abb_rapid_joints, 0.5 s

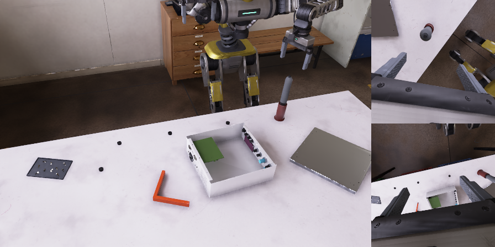R joints -5 129 36 96 -46 108 -151, 327 -330 1205, 0 0 -100, 0 100 0, 110. L joints 112 17 -97 77 -69 95 -10, 481 53 1042, -1 0 -100, -94 -35 1, 110. Torso joints 363. Base. Camera 1519 -705 1710, -73 20 -65, 26 97 0
T_ROB_R: MoveAbsJ [-5.3,129.1,36.0,96.3,-45.6,108.0,-151.5], vmax, fine, tool0;
T_ROB_R: g_MoveTo 110.0;
T_ROB_L: MoveAbsJ [111.6,17.0,-96.7,76.7,-69.3,94.8,-10.2], vmax, fine, tool0;
T_ROB_L: g_MoveTo 110.0;
Set_torso [362.7];
Set_base [0.0,0.0,0.0];

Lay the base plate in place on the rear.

T_ROB_R: MoveAbsJ [-5.2,128.9,35.9,96.1,-45.6,108.0,-151.4], vmax, fine, tool0;
T_ROB_L: MoveAbsJ [111.9,16.5,-97.3,76.2,-69.6,95.8,-10.6], vmax, fine, tool0;
